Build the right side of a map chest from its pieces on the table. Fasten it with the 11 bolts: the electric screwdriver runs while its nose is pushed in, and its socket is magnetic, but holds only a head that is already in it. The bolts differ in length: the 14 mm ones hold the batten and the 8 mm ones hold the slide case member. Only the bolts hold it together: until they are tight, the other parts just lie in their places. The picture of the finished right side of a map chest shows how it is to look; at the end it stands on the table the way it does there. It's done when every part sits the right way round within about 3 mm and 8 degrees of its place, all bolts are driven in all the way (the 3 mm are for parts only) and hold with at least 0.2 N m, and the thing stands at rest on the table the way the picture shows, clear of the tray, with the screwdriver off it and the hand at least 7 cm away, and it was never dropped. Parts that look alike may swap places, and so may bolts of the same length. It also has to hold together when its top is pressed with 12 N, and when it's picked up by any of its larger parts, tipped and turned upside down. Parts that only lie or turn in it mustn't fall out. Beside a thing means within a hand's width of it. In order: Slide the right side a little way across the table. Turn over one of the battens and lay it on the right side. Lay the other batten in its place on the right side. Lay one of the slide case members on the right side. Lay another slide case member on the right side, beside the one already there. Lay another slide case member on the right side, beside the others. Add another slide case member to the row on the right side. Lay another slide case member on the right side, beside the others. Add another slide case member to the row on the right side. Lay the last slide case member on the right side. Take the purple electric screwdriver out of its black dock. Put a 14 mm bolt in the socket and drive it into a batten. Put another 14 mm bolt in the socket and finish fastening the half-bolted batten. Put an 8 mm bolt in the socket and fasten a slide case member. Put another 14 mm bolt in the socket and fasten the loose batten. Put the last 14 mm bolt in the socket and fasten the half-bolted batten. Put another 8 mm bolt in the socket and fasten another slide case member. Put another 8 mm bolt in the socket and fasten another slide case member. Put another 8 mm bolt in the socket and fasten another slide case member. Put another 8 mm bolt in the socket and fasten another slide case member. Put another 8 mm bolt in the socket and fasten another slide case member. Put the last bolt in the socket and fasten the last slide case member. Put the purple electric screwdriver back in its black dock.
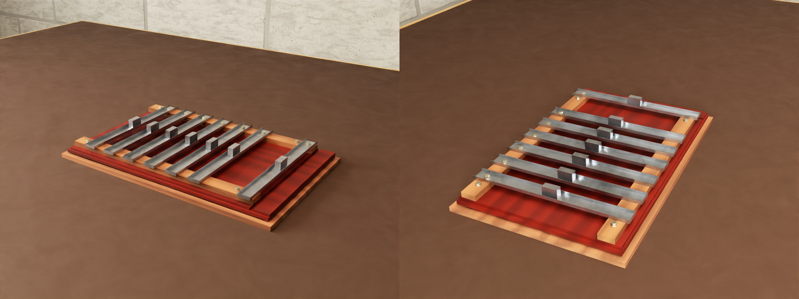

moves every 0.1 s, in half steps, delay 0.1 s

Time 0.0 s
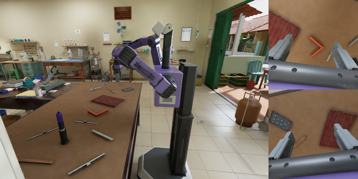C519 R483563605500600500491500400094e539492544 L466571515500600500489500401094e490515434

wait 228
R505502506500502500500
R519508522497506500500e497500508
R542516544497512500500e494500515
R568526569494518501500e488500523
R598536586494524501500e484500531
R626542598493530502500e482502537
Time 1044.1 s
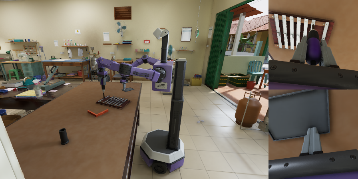C519 R464642670500600500424500435000e535545686 L423591554499600501413499549030e481544494

R502504501
R500500500
hold
hold
hold
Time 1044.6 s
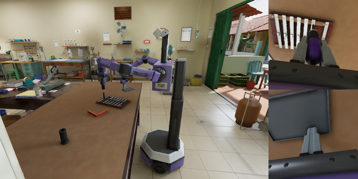C519 R464642670500600500424500435000e535545686 L423591554499600501413499549030e481544494

hold
hold
hold
R504500498
R506502495502500501500
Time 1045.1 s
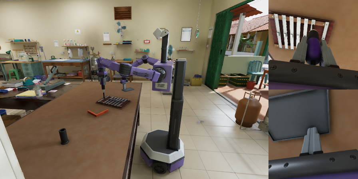C519 R464642670500600500424500435000e535545686 L423591554499600501413499549030e481544494

R510502490
R511500488
R512502487
R511500486
R511500486
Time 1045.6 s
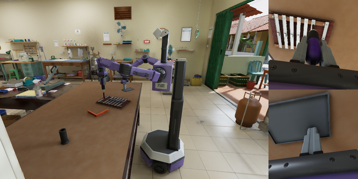C519 R466642668499600500424500435000e536544686 L423591554499600501413499549030e481544494

R511500486
R507500490
hold
R501496498
R503492500
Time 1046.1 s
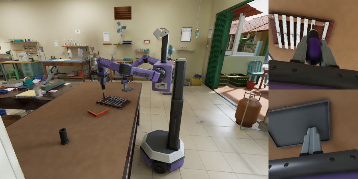C519 R467642666499600500424500435000e537543686 L423591554499600501413499549030e481544494

R503486500
R503478500
R500468500
R498462499
R500468500
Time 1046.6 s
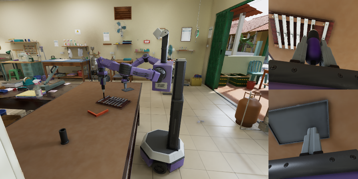C519 R467638666499600500424500435000e538541686 L423591554499600501413499549030e481544494

hold
hold
hold
R500500500
hold
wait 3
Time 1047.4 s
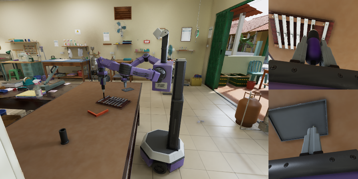C519 R467635666499600500424500435000e539540686 L423591554499600501413499549030e481544494

R502498501500500500514
R509488504
R517476510
R530460517
R539448522
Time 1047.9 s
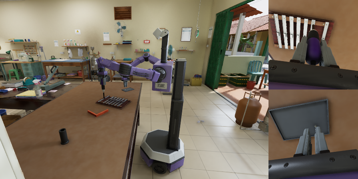C519 R469633667499600500424500435014e540539687 L422591554499600501413499549030e481544494

R540450520500500497500
R534458515
R520474510
hold
hold
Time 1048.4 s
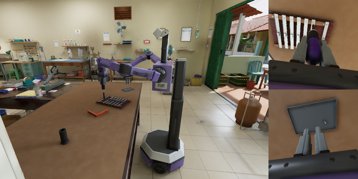C519 R475624671500600500424500435014e548533691 L423591554499600501413499549030e481544494

R500500500
hold
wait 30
R500500500500500503500
R491506498504492505500
R478514499507482510500
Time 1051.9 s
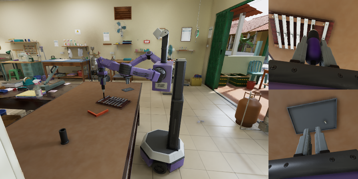C519 R475624671500600500424500435014e549533691 L423591554499600501413499549030e481544494

R460528497516466519500
R444538498521454528500
R436550495525446534500
R439554491525446534500
R453554489518458526500
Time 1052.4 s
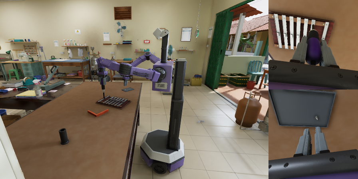C519 R465631670482598510445499417014e545535689 L423591554499600501413499549030e481544494

R469548491512472517500
R484534498506486509500
R493522500504494505500
hold
hold
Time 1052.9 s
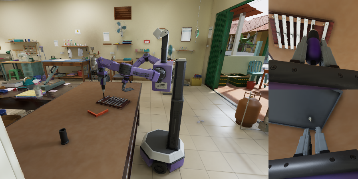C519 R460640669471595514459501409014e540539687 L423591554499600501413499549030e481544494

hold
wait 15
R503500500500500500495
R505500496500498500500
R509500494
R512502494
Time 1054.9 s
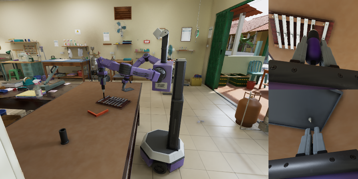C519 R460640668470595514460501409008e540539687 L423591554499600501413499549030e481544494

R512502494500498500500
R511504496
R508506496
R506510499
R503512500
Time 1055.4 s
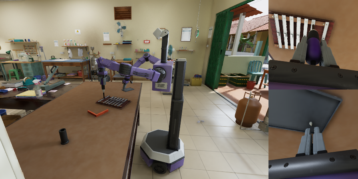C519 R462640667470594513461501408008e541539688 L423591554499600501413499549030e481544494

R502512501
R502512501
R502512501
hold
R500500500
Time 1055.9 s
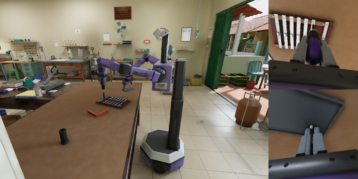C519 R463643667470594513461501408008e540540688 L423591554499600501413499549030e481544494

hold
hold
hold
hold
hold
R500500500500500500503
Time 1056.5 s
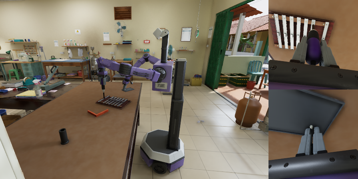C519 R463643667470595513461501408008e540540688 L423591554499600501413499549030e481544494

R500500500500500500503
R503500500500500500496
hold
R504500498
hold
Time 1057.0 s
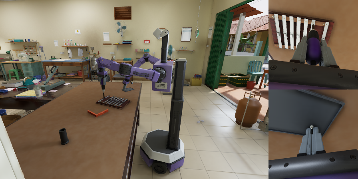C519 R463643667470595513461501408004e540540688 L423591554499600501413499549030e481544494

R504500498500500500495
hold
hold
hold
hold
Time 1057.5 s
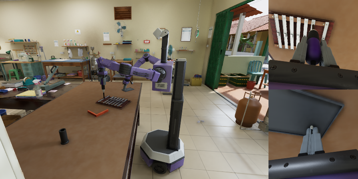C519 R463643667470595513461501408002e540540688 L423591554499600501413499549030e481544494

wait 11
R502498501 L502498501
R502490501 L508496513501500498500
R502480501500502500500 L517494528504498498500
R504466501497508498500 L532492557507498498500
R509460502492518491500 L545490579510498497500
R515460504486536482500 L557488603512496494500e492492537
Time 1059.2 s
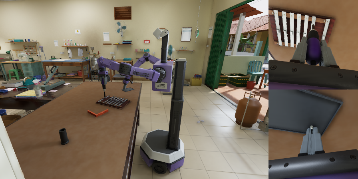C519 R463640667471595513460501409002e541538688 L425591558500600503412499548030e481543496

R522466504479554474500 L563486615513496492500
R528474503473568469500 L567484621515496494500
R532480501467576467500 L565484619515496494500e493492550
R532486501463580469500 L567484621515496494500
R532488501459582471500 L567488621516494492500
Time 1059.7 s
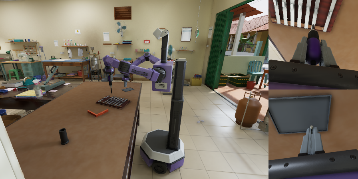C519 R468633668491599506428498430002e542537688 L437588581504599512411498546030e480541505

R527488501456582479500 L565490622515494494500e494498561
R526488499453582482500 L564490624516494495500
R521488498452582491500 L564490624516496495500
R518492499451580495500 L567490621516496495500
R516492499454574501500 L567490621518496493500e504502571
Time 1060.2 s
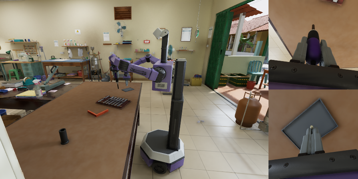C519 R473631669502597475401498484002e548543695 L451587607508597523409497542030e479540518

R512494501462562501500 L567490621516494495500
R507494500472546501500 L567492621516494495500
R503496500482528501500 L563494615516494495500e513508575
R502498497492514501500 L558500609516496495500
L550506596514496495500
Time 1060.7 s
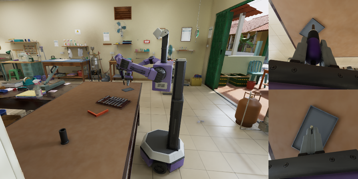C519 R476630669486587453404500528002e561550703 L464585633511593534408497538030e480540534

R501500498 L537514573510498497500
L526518552507498498500
L514520531
L505516516
L501510506
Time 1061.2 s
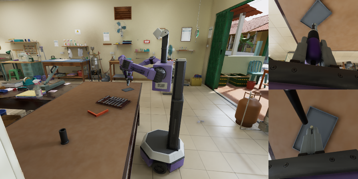C519 R476630669485586452404500530002e562550703 L473588649513591540407497536030e483543545

hold
hold
hold
hold
hold
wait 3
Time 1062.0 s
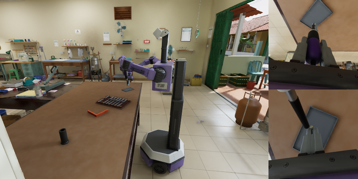C519 R476630669485586452404500530002e562550703 L473590649513591541407497536030e483543545

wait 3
L497500500
L493504500
L490510500
L492514501
L495514504
R500498500 L499514504
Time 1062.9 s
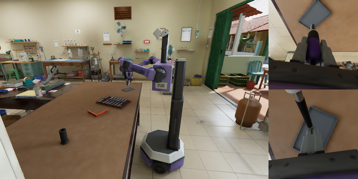C519 R476630669485586452404500530002e562550703 L471592650513591541407497536030e483544546

L501510506e499512504
hold
L502502501
hold
hold
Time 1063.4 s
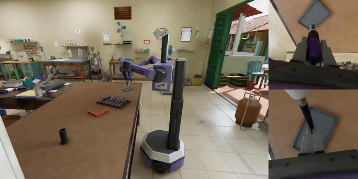C519 R476630669485587452404500530002e562550703 L471593650512591541407497536030e483546547

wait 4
L500500500
L499500502
hold
L499500502502500501500
hold
R501496498 L499500502
L502502501
R501496498497500500500
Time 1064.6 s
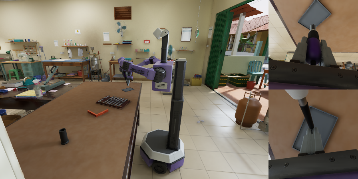C519 R476630669485587452405499530002e562550703 L471593651513591540407497537030e483546547

L503502500
hold
hold
hold
L502502501
hold
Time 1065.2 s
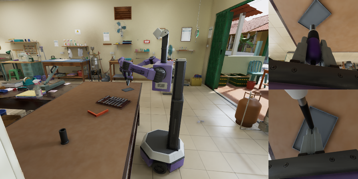C519 R476630669485586452405500530002e562550703 L471593650512590541407496536030e483546547

hold
L502502501502512507500
L500500500504528511500
L500500500507540518500
L500500500507542518500
L501500498505532514500
hold
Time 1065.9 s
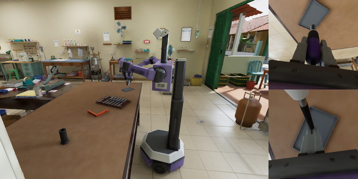C519 R476630669485586452405500530002e562550703 L471593650512590541416488553030e483547547

hold
hold
hold
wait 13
R501500498500500500514
R501500498500500500510
